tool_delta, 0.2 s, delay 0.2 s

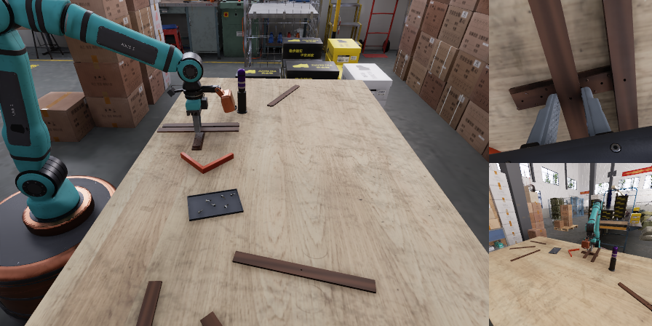R -183 523 978, 1 100 1, 0 -1 100, 28. Base. Camera 572, -1 58 82, 100 1 0

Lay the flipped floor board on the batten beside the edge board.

R499501503500500499497 B500500500
